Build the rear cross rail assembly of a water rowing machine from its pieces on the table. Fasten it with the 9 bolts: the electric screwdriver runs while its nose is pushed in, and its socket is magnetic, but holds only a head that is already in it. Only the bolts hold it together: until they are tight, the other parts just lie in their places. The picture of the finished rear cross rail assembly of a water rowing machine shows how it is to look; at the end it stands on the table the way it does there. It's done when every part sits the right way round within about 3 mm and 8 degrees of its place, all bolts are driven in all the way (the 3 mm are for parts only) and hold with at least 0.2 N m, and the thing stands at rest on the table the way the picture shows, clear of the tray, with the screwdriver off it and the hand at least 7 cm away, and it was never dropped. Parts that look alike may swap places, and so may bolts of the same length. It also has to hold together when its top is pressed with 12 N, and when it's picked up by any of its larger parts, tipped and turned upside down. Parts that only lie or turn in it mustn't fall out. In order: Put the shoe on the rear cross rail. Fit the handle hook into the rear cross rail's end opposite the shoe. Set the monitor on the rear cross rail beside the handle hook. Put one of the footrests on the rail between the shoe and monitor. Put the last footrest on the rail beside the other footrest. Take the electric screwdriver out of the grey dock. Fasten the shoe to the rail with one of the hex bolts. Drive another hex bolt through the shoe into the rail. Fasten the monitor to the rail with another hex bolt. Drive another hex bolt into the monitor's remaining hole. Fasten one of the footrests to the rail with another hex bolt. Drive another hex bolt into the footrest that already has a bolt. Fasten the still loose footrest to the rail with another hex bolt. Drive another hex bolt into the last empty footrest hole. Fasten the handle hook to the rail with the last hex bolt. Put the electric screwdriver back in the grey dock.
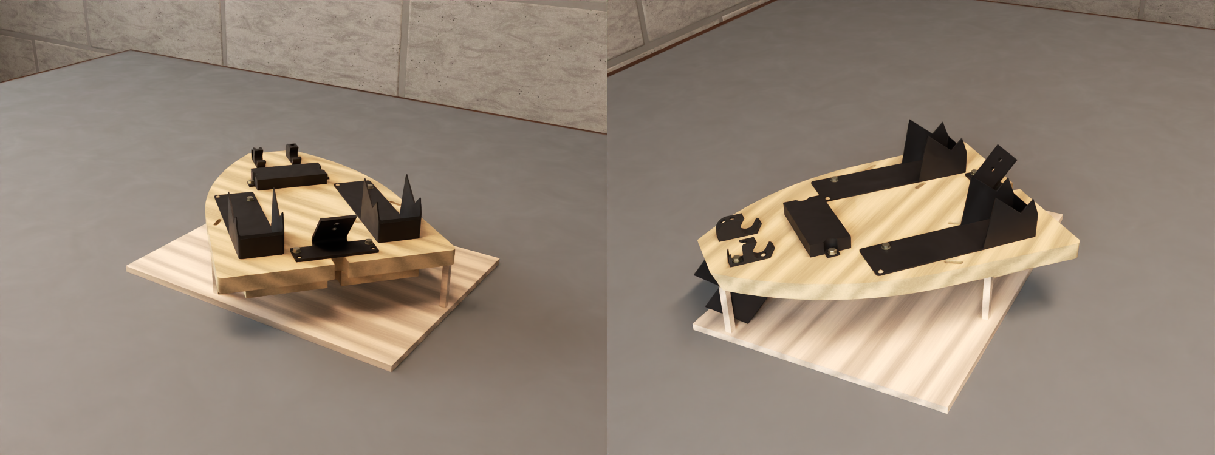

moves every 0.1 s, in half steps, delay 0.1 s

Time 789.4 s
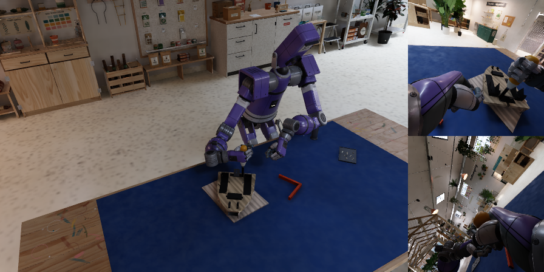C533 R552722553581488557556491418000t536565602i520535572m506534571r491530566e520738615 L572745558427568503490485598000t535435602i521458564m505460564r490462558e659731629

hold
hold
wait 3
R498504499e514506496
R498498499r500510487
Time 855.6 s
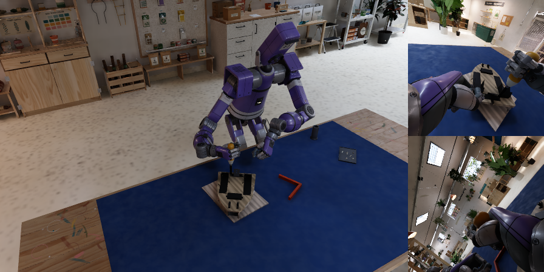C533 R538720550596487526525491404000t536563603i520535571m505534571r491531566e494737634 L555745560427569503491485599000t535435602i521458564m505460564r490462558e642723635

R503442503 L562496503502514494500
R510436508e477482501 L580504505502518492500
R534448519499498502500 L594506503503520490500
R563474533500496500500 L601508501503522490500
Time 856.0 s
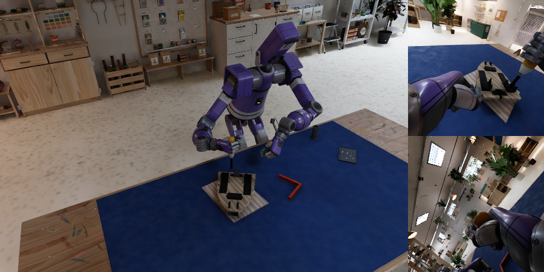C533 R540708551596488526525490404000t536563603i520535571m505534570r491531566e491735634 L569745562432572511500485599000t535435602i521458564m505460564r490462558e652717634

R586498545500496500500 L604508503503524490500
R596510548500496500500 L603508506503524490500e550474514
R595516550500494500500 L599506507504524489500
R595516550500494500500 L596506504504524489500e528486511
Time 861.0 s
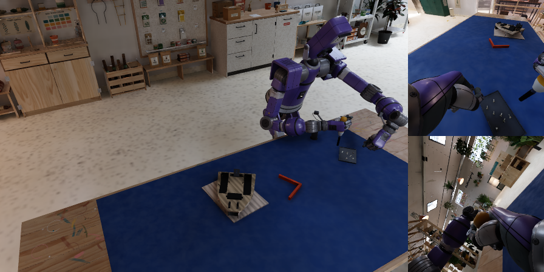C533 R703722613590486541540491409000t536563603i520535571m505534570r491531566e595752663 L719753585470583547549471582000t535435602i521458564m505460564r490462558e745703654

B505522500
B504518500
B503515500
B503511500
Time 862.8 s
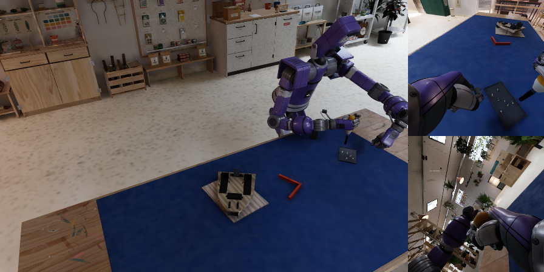C533 R715722616590486541540491409000t536563603i520535571m506534570r491531566e608752665 L730753588470583547549471582000t535435602i521458564m505460564r490462558e758702657

L500532500
L500546500
L500550500
L502542501
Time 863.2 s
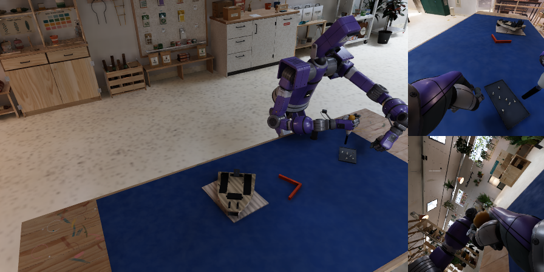C533 R715722616590486541540491409000t536563603i520535571m506534570r491531566e608752665 L730759588470583548549471582000t535435602i521458564m505460564r490462558e756705657

L500532500
Rm500509488 L500516500
L500504500
hold
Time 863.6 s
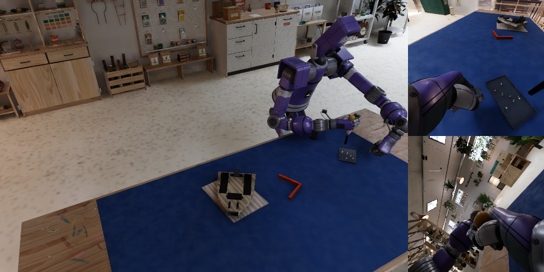C533 R715722616590486541540491409000t536563603i520535571m506534570r491531566e608752665 L731765588470583548549471582000t535435602i521458564m505460564r490462558e753707656

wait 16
Rr500510486
hold
hold
hold
Rr499510487
hold
hold
Rm499509488
hold
hold
R500500500
R498516499m500509488
R496538501499498504500
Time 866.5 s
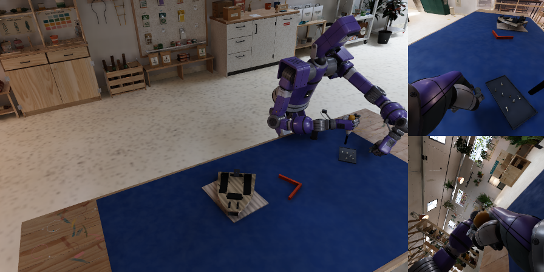C533 R715722616590486541540491409000t536563603i520535571m505534570r491531566e608752665 L731765588470583547549471582000t535435602i521458564m505460564r490462558e753707656

R496548501
R496544501
R497528501
Rm501509488
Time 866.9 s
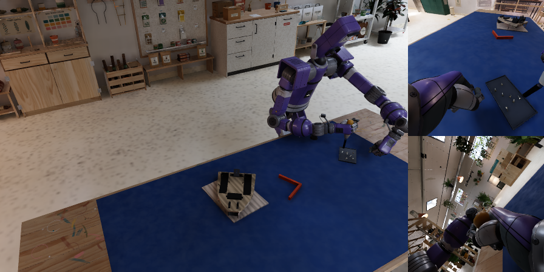C533 R714730616590487542541491409000t536563603i520535571m505534570r491531566e608753669 L731765588470583547549471582000t535435602i521458564m505460564r490462558e753707656

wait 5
Ri501509486
hold
hold
hold
hold
Ri502509486
hold
Rm500509488
hold
Rr499510488
hold
hold
hold
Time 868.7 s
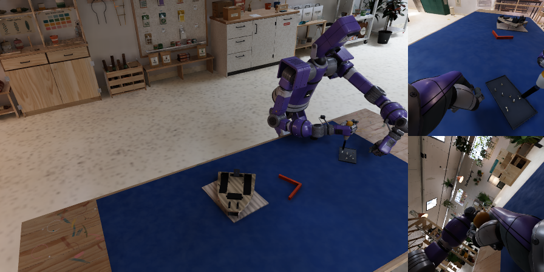C533 R714732616590487542541491409000t536563603i520535571m506534570r491531566e609753670 L731765588470583547549471582000t535435602i521458564m505460564r490462558e753707656

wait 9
Rr499510487
R500502500
R503506499497498503500
R503510499
R501510498
R500510500
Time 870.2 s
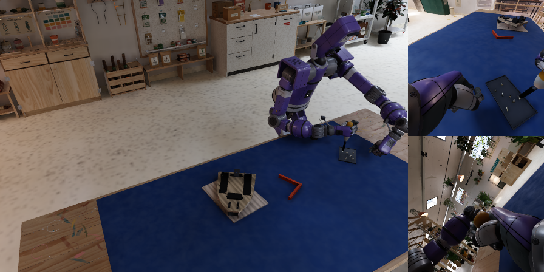C533 R714734616590488543542491410000t536563603i520535571m506534570r491531566e609753669 L731765588470583547549471582000t535435602i521458564m505460564r490462558e753707656

R500508500
R500506500
R500506500
R500506500
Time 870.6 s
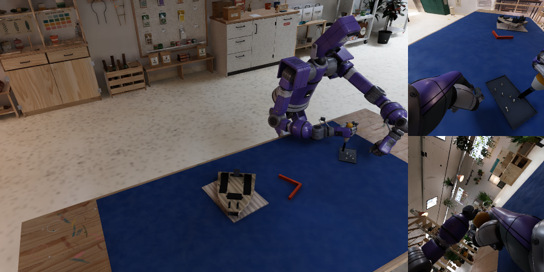C533 R714735616590488543542491410000t536563603i520535571m506534570r491531566e610753670 L731765588470583547549471582000t535435602i521458564m505460564r490462558e753707656

R500506500
R500506500m499510488
R500498500
hold
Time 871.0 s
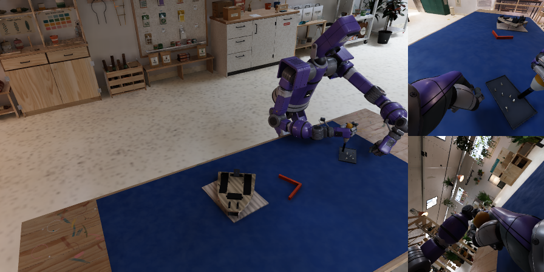C533 R714736616590488543542491410000t536563603i520535571m505534570r491531566e610753671 L731765588470583547549471582000t535435602i521458564m505460564r490462558e753707656

hold
hold
Rm500509488
hold
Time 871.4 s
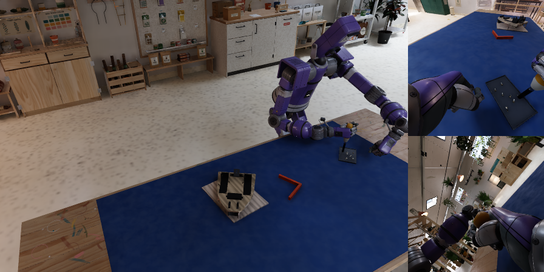C533 R714736616590488543542491410000t536563603i520535571m505534570r491531566e610753670 L731765588470583547549471582000t535435602i521458564m505460564r490462558e753707656

hold
R499500502m501510488
R501502504
R500502506
R500502506
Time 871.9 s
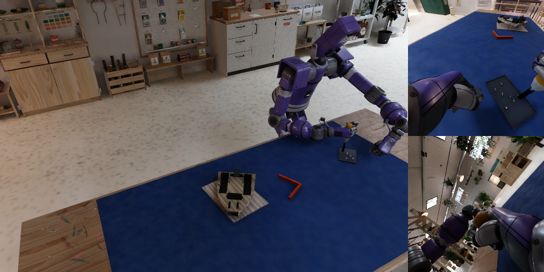C533 R714736616590488543542491410000t536563603i520535571m506534570r491531566e610753671 L731765588470583547549471582000t535435602i521458564m505460564r490462558e753707656

R501502503
hold
hold
hold
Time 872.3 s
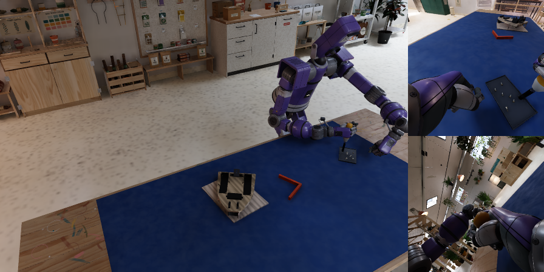C533 R714736617590489543542491410000t536563603i520535571m506534570r491531566e610753671 L731765588470583547549471582000t535435602i521458564m505460564r490462558e753707656

R498500499
R499500497i502509486
R499498497
hold
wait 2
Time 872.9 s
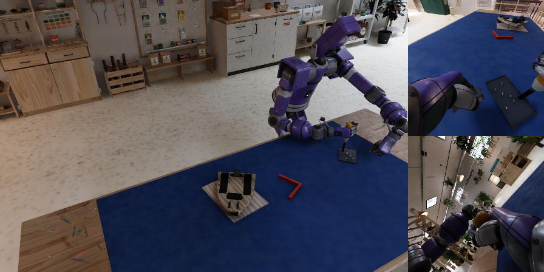C533 R714736616590489543542491410000t536563603i520535571m506534570r491531566e610753671 L731765588470583547549471582000t535435602i521458564m505460564r490462558e753707656

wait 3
R501500498500498500500
R499500496500494500500
R499500496500490500500m500509488
R498502493499486502500
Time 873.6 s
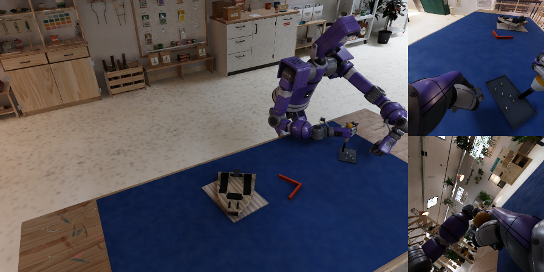C533 R714736616588488545544491411000t536563603i520535571m506534570r491531566e610753669 L731765588470583547549471582000t535435602i521458564m505460564r490462558e753707656

R497502491499482502500
R496500486500474500500
R495500484500468500500
R492500480500464500500
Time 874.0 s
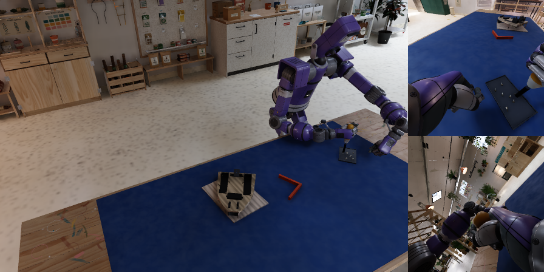C533 R713736615582488556555491417000t536563603i520535571m506534570r491531566e611752663 L731765588470583547549471582000t535435602i521458564m505460564r490462558e753707656

R492500480500464500500
R492500479500466500500r500510487
R492500479500466500500
R490500478500464500500
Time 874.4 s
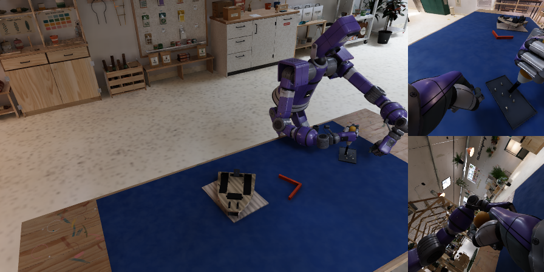C533 R711736612566488574574492433000t536563603i520535571m506534570r491531566e614749649 L731765588470583547549471582000t535435602i521458564m505460564r490462558e753707656

R489500475498464499500m499510488
R489500475498464499500r499510487
R491500476500466500500
R493500477500468500500
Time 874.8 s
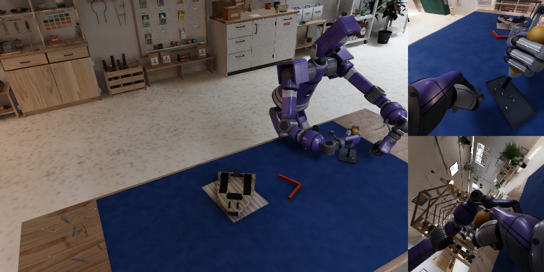C533 R708736607545487588588491454000t536563603i520535571m505534570r491531566e621744635 L731765588470583547549471582000t535435602i521458564m505460564r490462558e753707656

R502500480500476500500
R514500483
R522500484m500510488
R524500485498498499500
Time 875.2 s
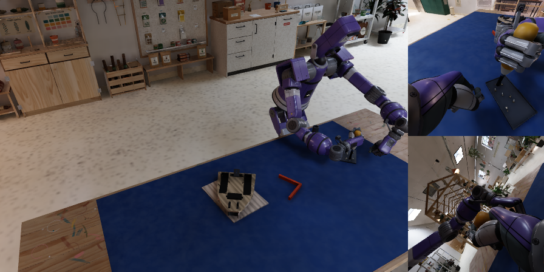C533 R708735603530487595595492469000t536563603i520535571m505534570r491531566e630738626 L731765588470583547549471582000t535435602i521458564m505460564r490462558e753707656

R521500486
R514500488
R508500490
R506500489m501510488
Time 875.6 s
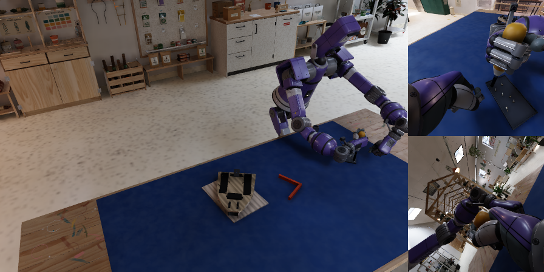C533 R712736601529487595595492470000t536563603i520535571m505534570r491531566e635734622 L731765588470583547549471582000t535435602i521458564m505460564r490462558e753707656

R504500489
R503500490r499510487
R501500492
hold
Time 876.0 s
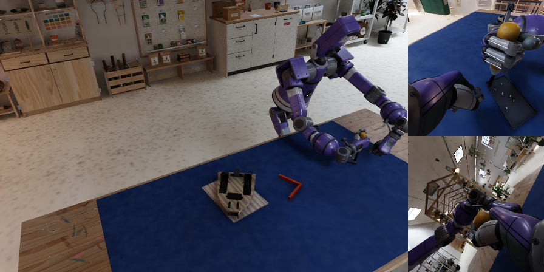C533 R713736598529487595595492470000t536563603i520535571m506534570r491531566e637733621 L731765588470583547549471582000t535435602i521458564m505460564r490462558e753707656

R501500498498500499500
hold
hold
hold
R498494499m500510488
